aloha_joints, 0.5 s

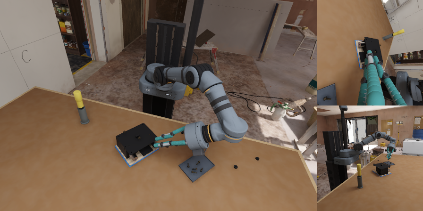R joints -30 -11 55 65 -84 125 -5, 557 150 141, 2 -83 -56, 17 -55 82, 20. Torso joints 641. Base. Camera 999 224 704, -76 -16 -63, -26 96 8
[-0.526, -0.200, 0.967, 1.126, -1.466, 2.188, -0.093, 0.15, 0.641, 0.000, 0.000, 0.000]

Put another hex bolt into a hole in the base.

[-0.546, -0.170, 0.947, 1.053, -1.379, 2.156, -0.480, 0.15, 0.641, 0.000, 0.000, 0.000]
